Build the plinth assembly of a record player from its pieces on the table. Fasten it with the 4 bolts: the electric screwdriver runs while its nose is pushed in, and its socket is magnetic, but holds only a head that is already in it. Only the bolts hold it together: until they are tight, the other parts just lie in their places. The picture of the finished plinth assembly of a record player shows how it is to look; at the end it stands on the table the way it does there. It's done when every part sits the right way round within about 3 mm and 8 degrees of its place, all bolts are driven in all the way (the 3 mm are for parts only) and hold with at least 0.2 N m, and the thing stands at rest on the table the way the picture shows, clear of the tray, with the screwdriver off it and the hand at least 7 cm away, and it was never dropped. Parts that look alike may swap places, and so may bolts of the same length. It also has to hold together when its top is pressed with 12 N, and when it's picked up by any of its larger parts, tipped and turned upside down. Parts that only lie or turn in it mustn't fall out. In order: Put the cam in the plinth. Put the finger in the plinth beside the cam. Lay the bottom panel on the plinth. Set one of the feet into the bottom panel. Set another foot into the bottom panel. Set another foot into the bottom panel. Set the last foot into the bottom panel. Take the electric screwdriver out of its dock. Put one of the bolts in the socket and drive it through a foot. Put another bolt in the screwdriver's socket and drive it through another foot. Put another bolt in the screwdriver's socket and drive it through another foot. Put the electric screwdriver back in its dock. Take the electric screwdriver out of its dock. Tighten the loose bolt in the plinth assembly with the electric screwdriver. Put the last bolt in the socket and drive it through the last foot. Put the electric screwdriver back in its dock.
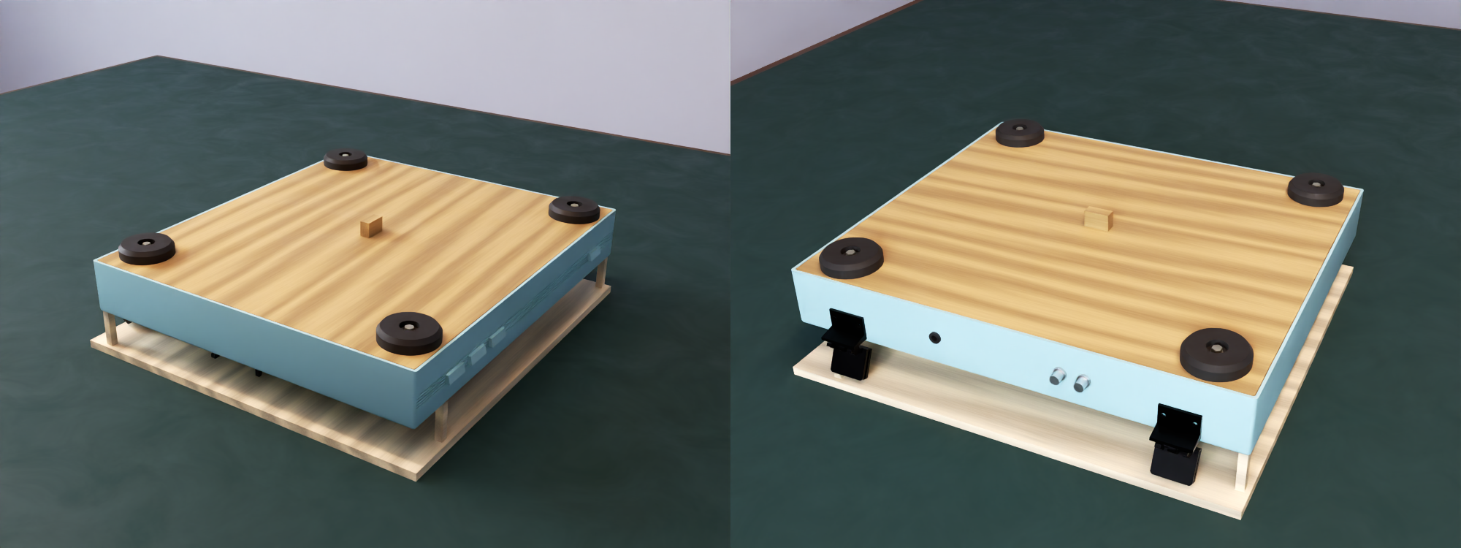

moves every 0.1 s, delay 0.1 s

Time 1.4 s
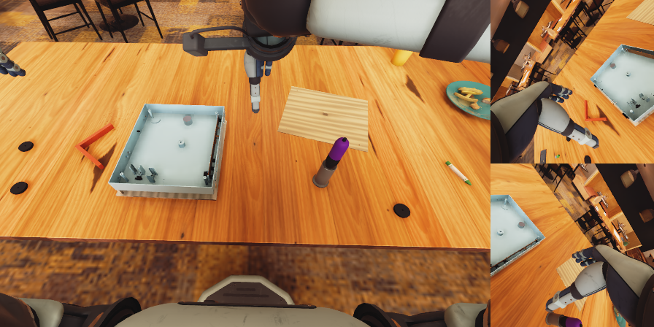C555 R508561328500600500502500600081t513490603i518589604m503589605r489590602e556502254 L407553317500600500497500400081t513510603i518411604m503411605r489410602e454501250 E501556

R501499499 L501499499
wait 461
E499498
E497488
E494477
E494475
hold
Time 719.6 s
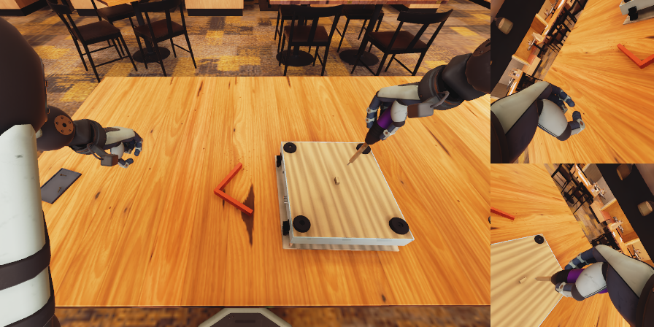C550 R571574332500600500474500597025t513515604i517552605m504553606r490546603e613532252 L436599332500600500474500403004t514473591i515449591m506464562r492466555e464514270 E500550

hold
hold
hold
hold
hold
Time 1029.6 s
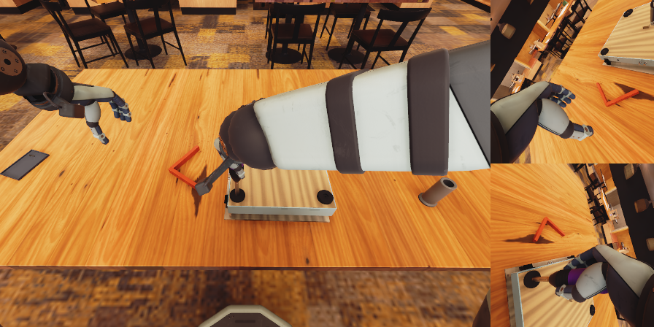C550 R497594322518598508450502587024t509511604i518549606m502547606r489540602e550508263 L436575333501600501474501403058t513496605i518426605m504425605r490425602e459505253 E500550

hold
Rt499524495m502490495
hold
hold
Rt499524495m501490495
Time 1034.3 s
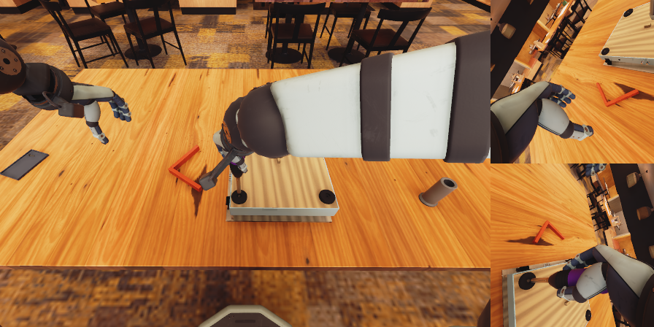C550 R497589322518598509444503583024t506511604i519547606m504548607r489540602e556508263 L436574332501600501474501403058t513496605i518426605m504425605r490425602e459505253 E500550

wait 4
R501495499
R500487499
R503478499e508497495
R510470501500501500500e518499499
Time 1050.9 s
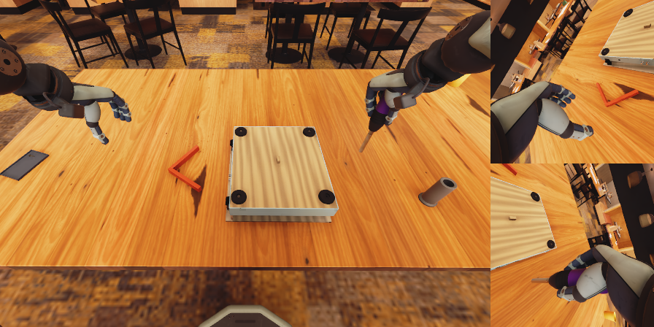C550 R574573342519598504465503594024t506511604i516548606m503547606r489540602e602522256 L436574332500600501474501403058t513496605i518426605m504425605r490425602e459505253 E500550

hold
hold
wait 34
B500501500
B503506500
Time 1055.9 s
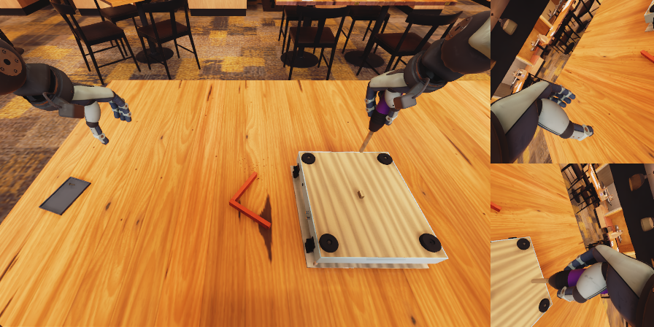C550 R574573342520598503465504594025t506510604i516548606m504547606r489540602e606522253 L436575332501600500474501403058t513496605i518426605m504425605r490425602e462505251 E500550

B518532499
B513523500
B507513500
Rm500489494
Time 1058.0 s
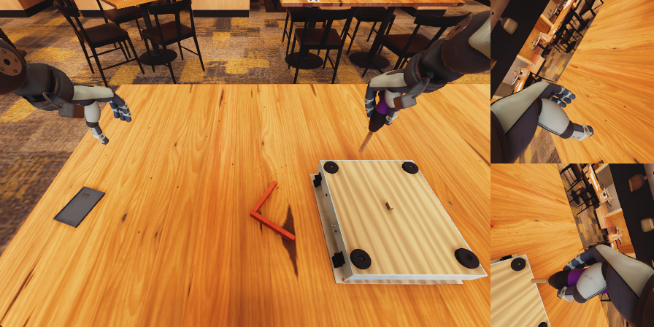C550 R574573342519598504465503594024t505511604i518547606m505547606r489540602e602522256 L436574332500600501474501403058t513496605i518426605m504425605r490425602e459505253 E500550

Ri498487494
hold
Ri499487495
Ri500488496
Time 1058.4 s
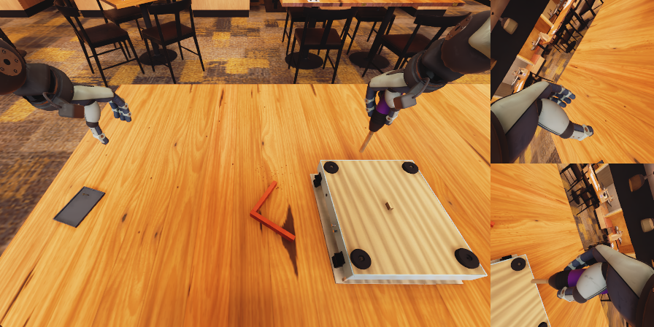C550 R574573342519598504465503594025t505510604i516547605m505547606r489540602e602522256 L436574332500600501474501403058t513496605i518426605m504425605r490425602e459505253 E500550

hold
Rt503525496i500488495
hold
hold
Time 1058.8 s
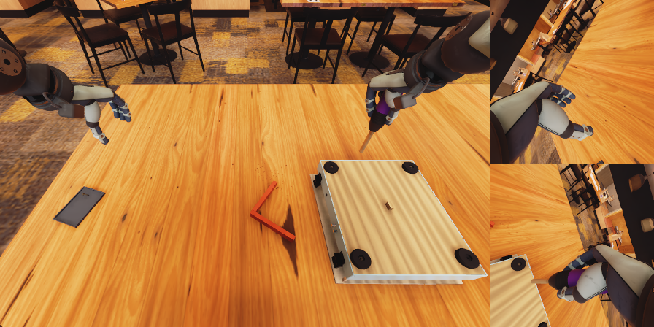C550 R574573342519598504465503594025t505510604i516547606m505547606r489540602e602522256 L436574332500600501474501403058t513496605i518426605m504425605r490425602e459505253 E500550

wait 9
Rt504525496
Lt500501500i500498500m500504500r499501500
Lt500505500i498493500m500517494r500513498
Lt499510500i496489500m500531479r500533485
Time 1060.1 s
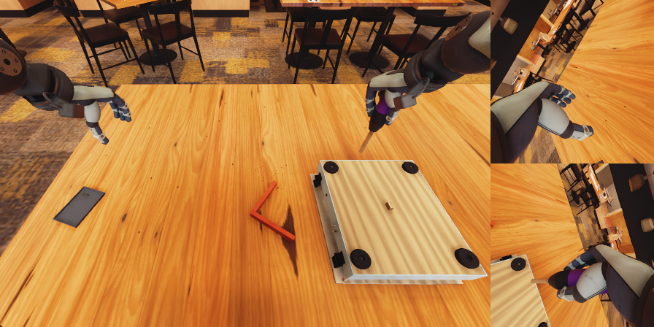C550 R574573342519598504465503594025t506510604i517547606m505547606r489540602e602522256 L436574332500600501474501403058t513496605i518425605m504426605r490425602e459505253 E500550

Lt500513499i496488499m501533467r502539464
Li497492498m502521465r502527459
Lr502510468
hold
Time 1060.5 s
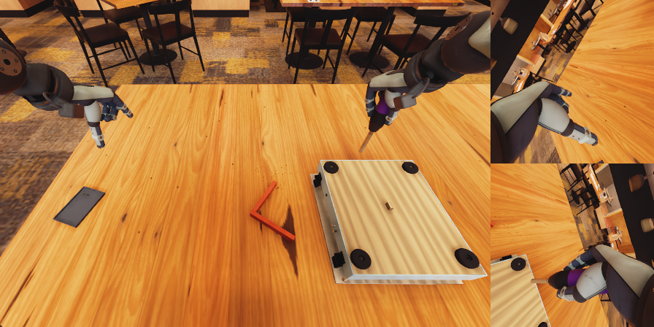C550 R574573342519598504465503594025t506510604i517547606m505548606r489540602e602522256 L436574332500600501474501403059t513508604i514413604m505462574r491465570e459505253 E500550

Lm500501496
hold
Lm500500499
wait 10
L499500499500499500500t500494501i500503501
L497501499500497500500t500491500i500506500
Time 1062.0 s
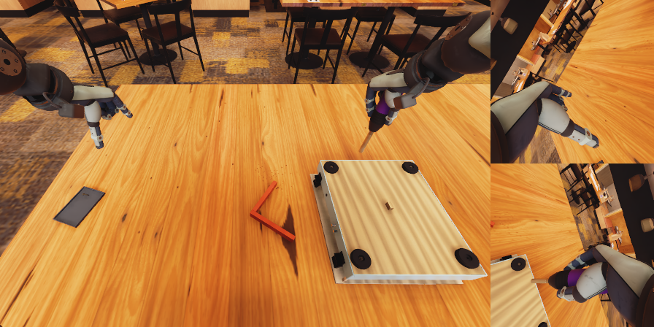C550 R574573342519598504465503594025t506510604i517547606m505548606r489540602e602522256 L436574332500600501474501403059t513510603i513413605m505463562r492466556e459505253 E500550

L495504498500493500500t500489495i500509495
L493506498501488500500t500489490i500510491
L492508498501485500500t500489487i500509487
Rt503525496 L491509498501482500500t500490490i500509490
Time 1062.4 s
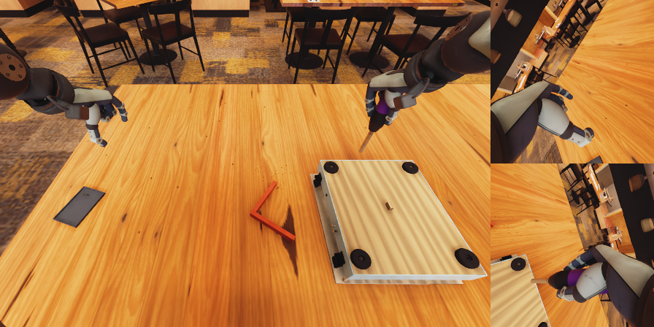C550 R574573342519598504465503594025t506510604i517547606m505548606r489540602e602522255 L434576332500600501484501401041t513498600i513424601m505463562r492466556e461505253 E500550

L490510499500481500500t500490494i500509494
L489511499500481500500t501490498i501510498
L489511499501481500500t501489500i501510500
L489510499501480500500t501490500i501511500
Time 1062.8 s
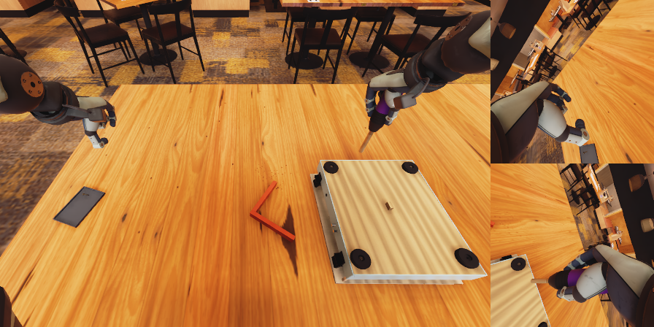C550 R574573342519598504465503594025t506510604i517547606m505548606r489540602e602522256 L430580332500600501511501401023t513485590i513436591m505463562r492466556e467507254 E500550

L489509499501481500500e505502502
L489510498501481500500e497499499
L489510497501481500500t500496500i500504500e498500501
L489510497500481500500t500504499i501503499e499501504
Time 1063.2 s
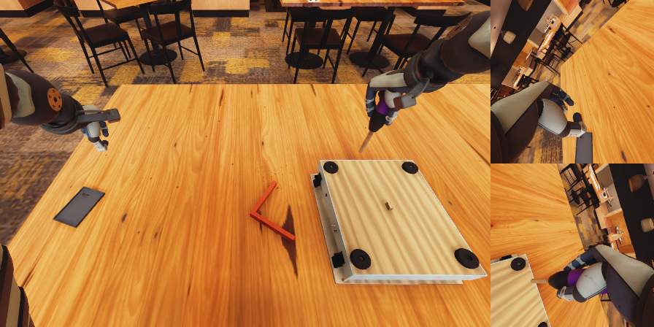C550 R574573342519598504465503594025t506510604i517547606m505548606r489540602e602522255 L426585332500600503538502408008t514476591i515446591m505463562r492466556e470507254 E500550

L490510498500481500500t501496497i502511495m500500498r500500498e496501505
L490510499500481500500t502488493i504516491m500500497e492500506
L489510499501480500500t502483492i503517490r500500497e492501508
L489510499501480500500t502487494i502509495m500500497e493503511
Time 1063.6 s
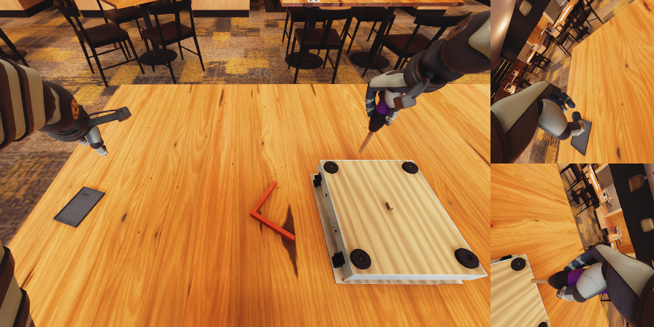C550 R574573342519598504465503594025t506510604i517547606m505548606r489540602e602522255 L422589332500600502562502422000t515472588i516456587m505463560r492466554e468507256 E500550

L489511499500481501500t499504503i498490505m500500502r500500502e494504513
L489511499500481501500
L489510499501481500500t499505503m500501503e495506516
L490511498501481500500m500500502e493506516
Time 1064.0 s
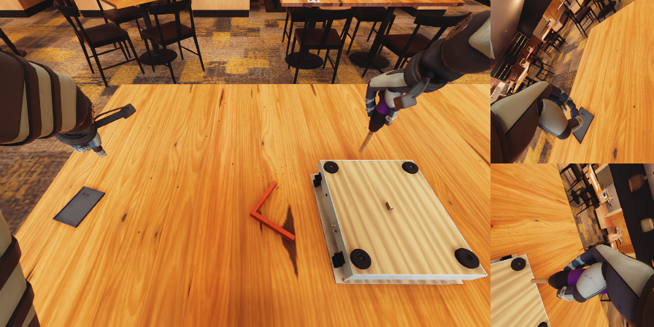C550 R574573342519598504465503594025t506510604i517547606m505548606r489540602e602522255 L417594332498600503582503443000t515469588i516453590m505464560r492466554e466509261 E500550

L490511498500481501500
L489511498500481501500t500501501
L488510499501481500500
L488510499501481500500
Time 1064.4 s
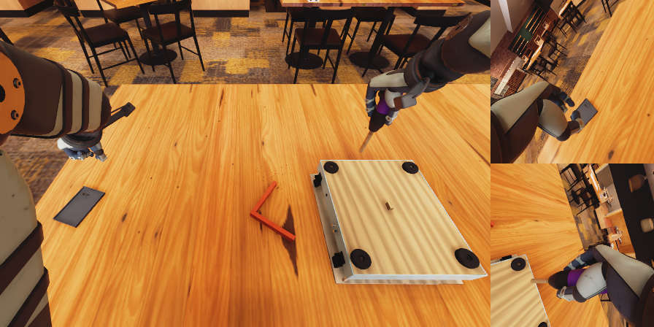C550 R574573342519598504465503594025t506510604i517547606m505548606r489540602e602522255 L413599332497600503595504468003t514472590i515449591m505464562r492466555e465512267 E500550

L489510498500481501500
L489510498500481501500
L489509499500481500500
L489510499500481500500
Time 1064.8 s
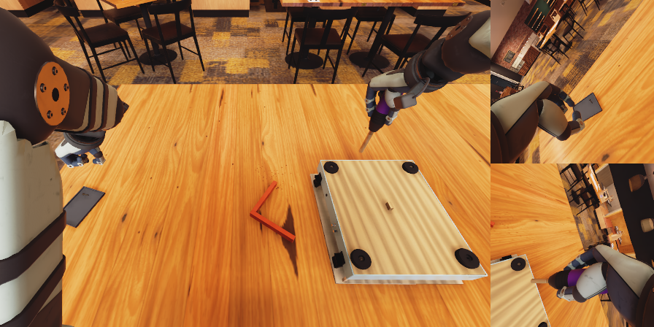C550 R574573342519598504465503594025t506510604i517547606m505548606r489540602e602522255 L408603331495600502600505496004t514473591i515449591m505464562r492466555e463517275 E500550

L489510499500481501500
L489510498500481501500
L489510498501481501500
L489511498501481500500
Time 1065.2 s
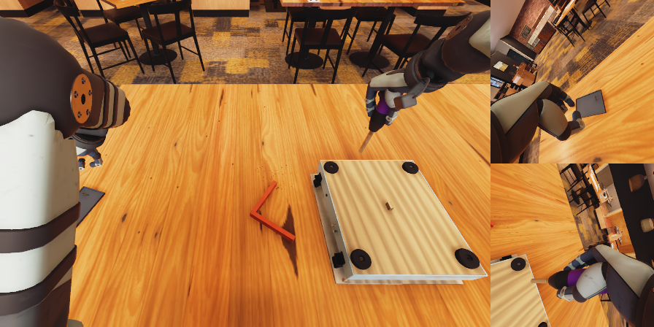C550 R574573342519598504465503594025t506510604i517547606m505548606r489540602e602522255 L404607331494600501597505524004t514473591i515449591m505464562r492466555e461523282 E500550

L489510499500481500500
L489510499500481500500
L489510499500481501500
L490510499500481501500
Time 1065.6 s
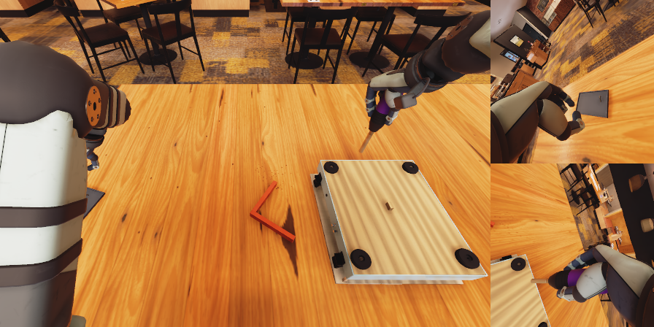C550 R574573342519598504465503594025t506510604i517547606m505548606r489540602e602522255 L400612331494600499586505551004t514473591i515449591m505464562r492466555e456530289 E500550

L490511498500481500500
L489511498500481500500
L489510499500481501500
L489510499500480501500
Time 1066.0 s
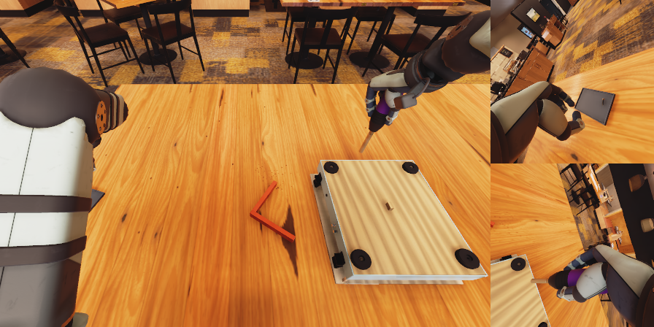C550 R574573342519598504465503594025t506510604i517547606m505548606r489540602e602522255 L395617331494600497569506573004t514473591i515449591m505464562r492466555e451538295 E500550

L489510498500481500500
L489510498500481500500
L490509498500481500500
L490510499500481500500
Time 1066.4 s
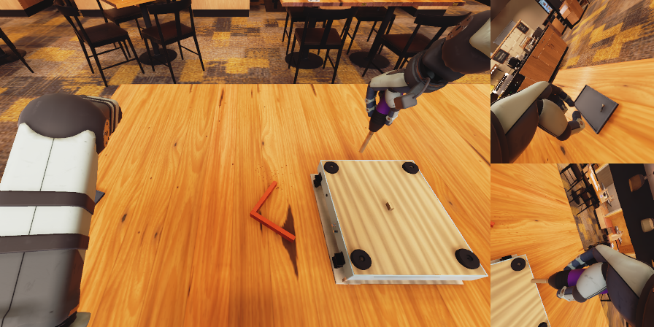C550 R574573342519598504465503594025t506510604i517547606m505548606r489540602e602522255 L391621330494600495545507589004t514473591i515449591m505464562r492466555e445549300 E500550

L489512499500481500500
L490515498500483500500
L493518498500487500500
L497518498500493500500
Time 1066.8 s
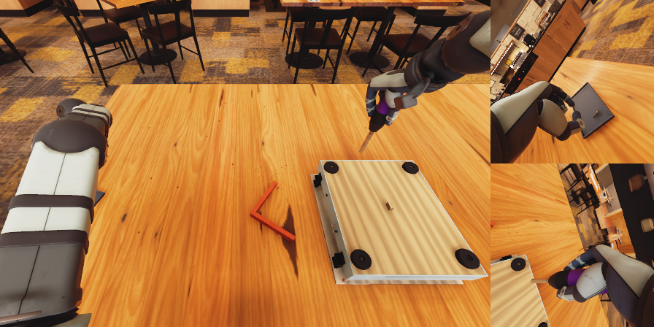C550 R574573342519598504465503594025t506510604i517547606m505548606r489540602e603522255 L387626330495600493519508598004t514473591i515449591m505464562r492466555e437561302 E500550

L499516498
L501509498
hold
L500499499500500500500
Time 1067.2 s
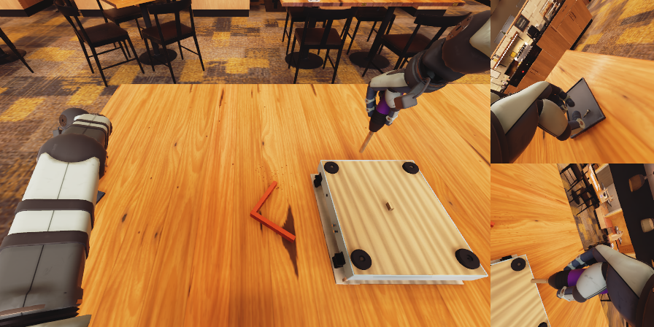C550 R574573342519598504465503594025t506510604i517547606m505548606r489540602e603522255 L386633330496600493513508599004t514473591i515449591m505464562r492466555e434568303 E500550

Rt502525495
hold
hold
Rm499489494
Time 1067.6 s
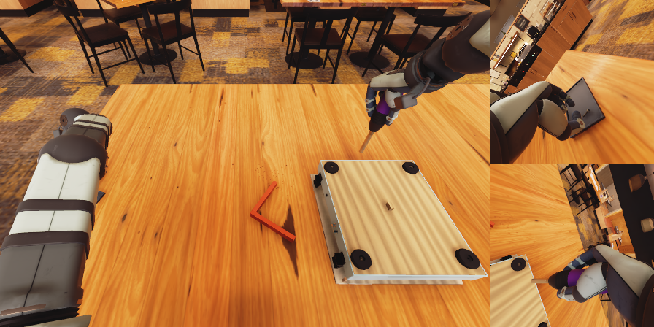C550 R574573342519598504465503594025t505510604i517547606m505548606r489540602e603522255 L386633330495600492513508599004t514473591i515449591m505464562r492466555e434568303 E500550

hold
Rt503525496
Rm501488494
hold
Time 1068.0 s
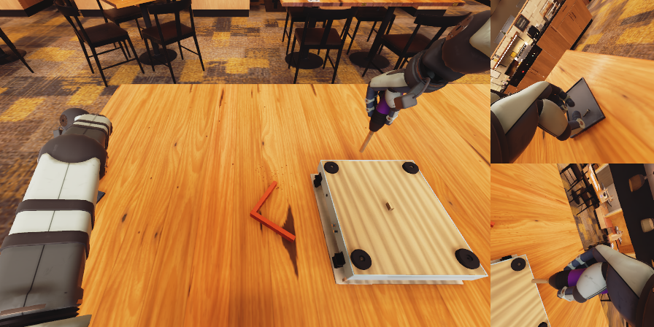C550 R574573342519598504465503594024t505511604i517548606m502547606r489540602e603522255 L386633330496600492513508599004t514473591i515449591m505464562r492466555e434568303 E500550

hold
hold
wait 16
Rt502525495
hold
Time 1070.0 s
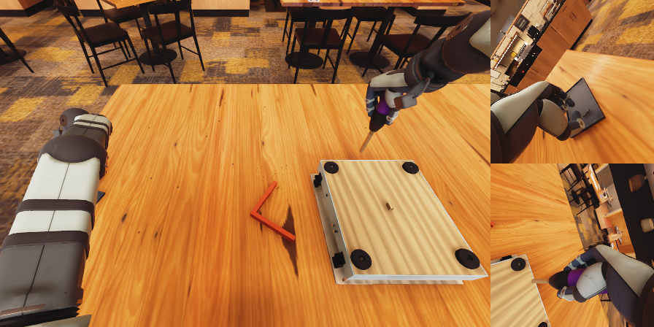C550 R574573342519598504465503594024t505511604i516548606m502547606r489540602e603522255 L386633330496600492513508599004t514473591i515449591m505464562r492466555e434568303 E500550

hold
hold
hold
hold
Ri500487495
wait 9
Ri500487494
hold
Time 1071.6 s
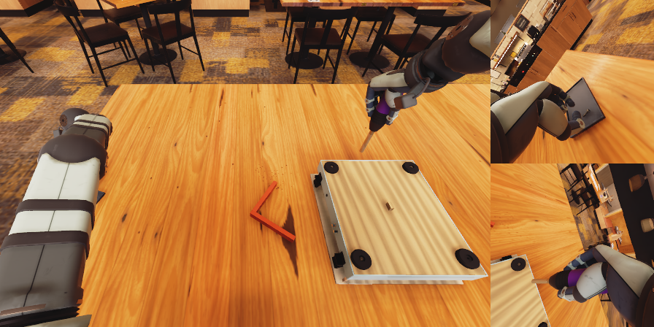C550 R574573342519598504465503594024t505511604i517548606m502547606r489540602e603522255 L386633330496600492513508599004t514473591i515449591m505464562r492466555e434568303 E500550

Rm503489495
hold
Ri499487495m502490495
Rt503524496m500491496 L500502498
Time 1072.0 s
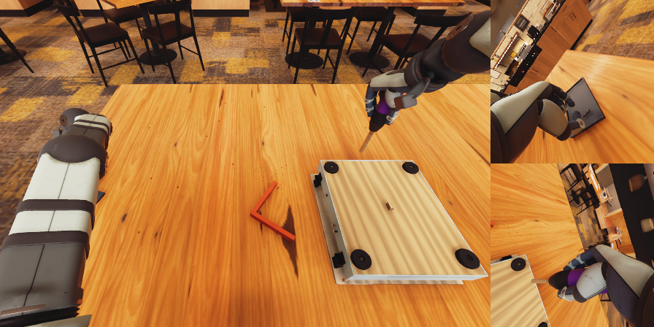C550 R574573342519598504465503594024t505511604i518547605m505547606r489540602e603522255 L386633330496600492513508599004t514473591i515449591m505464562r492466555e434568303 E500550

L501507499
L501511500
Rt504524495 L501514500
Rm499490495 L501514499
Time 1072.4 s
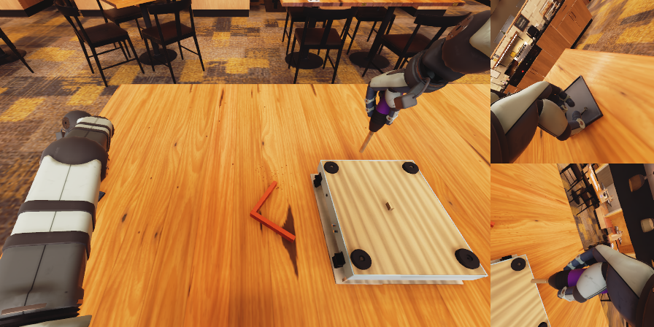C550 R574573342519598504465503594024t505511604i517547606m505548607r489540602e603522255 L386635331496600492513508599004t514473591i515449591m505464562r492466555e434570303 E500550

L500510498
Rt504524496 L500505498
Rm501490495 L500504496500499500500
hold
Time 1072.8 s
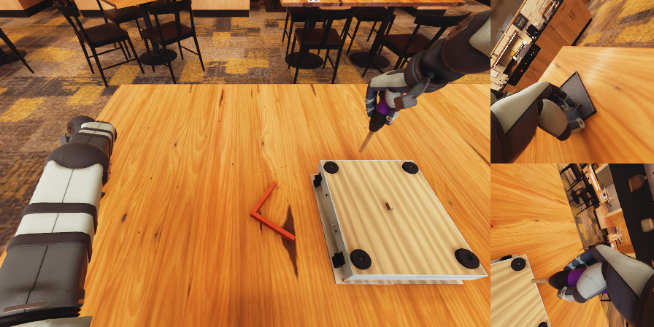C550 R574573342519598504465503594024t505511604i517548606m503547606r489540602e602522255 L386639331495600493513508599003t515472590i515449591m505464562r492466555e433573303 E500550

L499503496
L499503496t500498501i500503500
Lt500496501i500504500
Li500504500
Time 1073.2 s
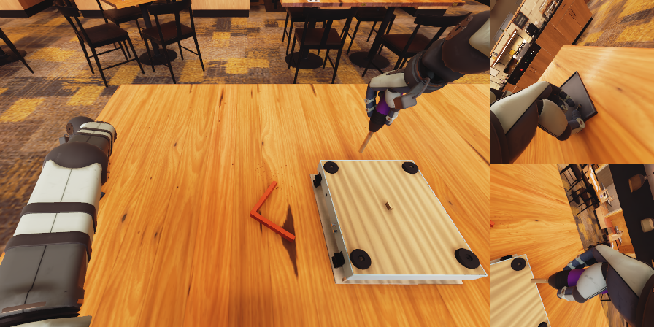C550 R574573342519598504465503594024t506510604i517547606m504547606r489540602e602522255 L386639330495600493512507599003t514472589i515449591m505464562r492466555e433572303 E500550

Lt500497501i501505500
Lt500498501i501505500
Lt500497501i501505500
hold
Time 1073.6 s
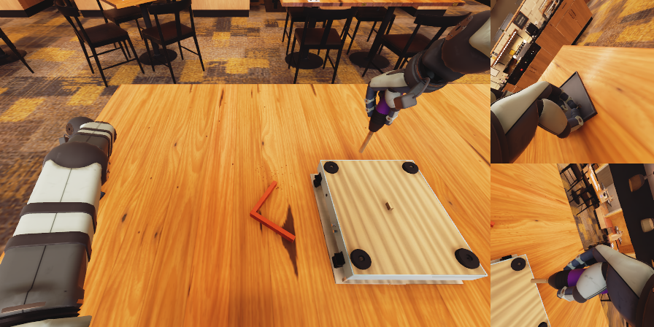C550 R574573342519598504465503594024t506510604i517547606m504547606r489540602e602522255 L386639330495600493512507599000t515468590i516454592m505464562r492466555e433572303 E500550

Lt500501500i500501500
Lt500499498i500502498m500500499r500500499
Lm500500497r500500498
Lt500497499i500503498
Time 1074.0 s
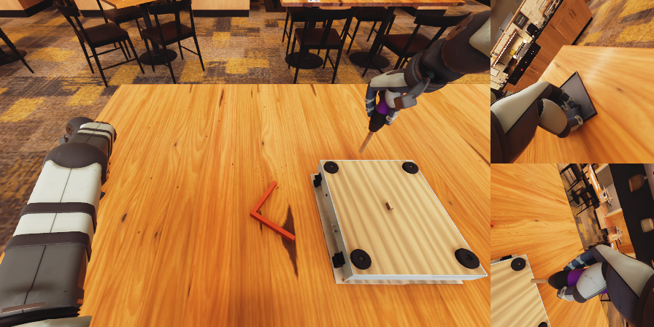C550 R574573342519598504465503594024t506510604i517547606m504547606r489540602e602522255 L386639330495600493512507599000t514467590i516456592m505464562r492466555e433572303 E500550

Lm500500497r500500497
Lt501498500m500500498
Lm500500498
Lr500499499
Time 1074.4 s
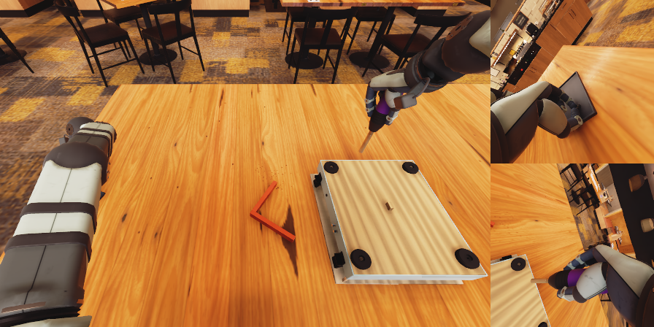C550 R574573342519598504465503594024t506510604i517547606m504547606r489540602e602522255 L386639330495600493512507599000t514467590i516456592m505463559r492466552e433572303 E500550

hold
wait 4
Lt500498500
Rt504525496
hold
